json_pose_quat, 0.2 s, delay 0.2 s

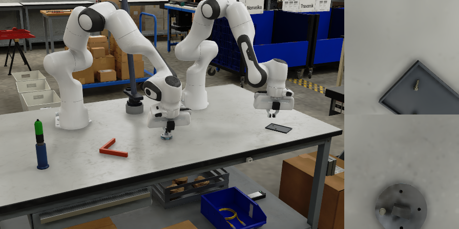R 442 -7 50, -33 8 -94, 23 97 0, 6. L 524 545 68, -2 -4 -100, 40 92 -5, 11. Camera 1992 -768 749, -84 42 -34, 45 89 1
{"right": {"position": [0.442, -0.007, 0.050], "rotation": [0.173, -0.114, -0.978, -0.021], "gripper": 0.006}, "left": {"position": [0.524, 0.545, 0.068], "rotation": [0.005, -0.203, -0.979, 0.022], "gripper": 0.011}}

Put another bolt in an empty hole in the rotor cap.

{"right": {"position": [0.442, -0.008, 0.044], "gripper": 0.000}, "left": {"position": [0.527, 0.559, 0.047], "rotation": [-0.002, -0.224, -0.974, 0.001]}}
